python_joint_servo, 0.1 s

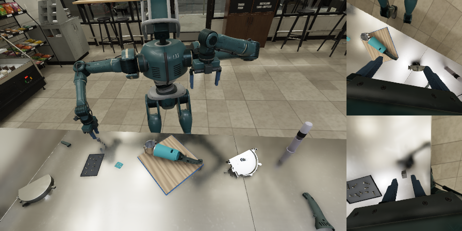R joints 101 106 -128 110 -103 65 107, 248 -515 823, -1 0 -100, -98 17 1, 36. L joints 112 40 -76 104 -66 111 -108, 387 154 1193, 0 0 -100, 0 100 0, 110. Torso joints 412. Base. Camera 1051 -69 1618, -74 7 -67, 14 99 -6
right.servo_j([1.755, 1.857, -2.235, 1.914, -1.793, 1.143, 1.867])
right.gripper.move(0.036)
left.servo_j([1.950, 0.690, -1.333, 1.821, -1.143, 1.942, -1.892])
left.gripper.move(0.110)
torso.move(0.412)
base.move(0.000, 0.000, 0.000)

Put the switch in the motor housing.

right.servo_j([1.747, 1.841, -2.258, 1.899, -1.792, 1.109, 1.872])
right.gripper.move(0.032)
